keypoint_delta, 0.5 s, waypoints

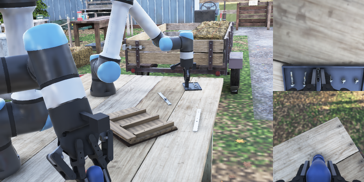R -92 317 481, 29 91 -30, -72 0 -70, 32. L 273 496 1713, 0 100 0, 3 0 100, 5. Camera 524, -1 30 96, 100 5 0

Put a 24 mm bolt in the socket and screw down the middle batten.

R500501500493500493507500507 L500501500498500496498500506
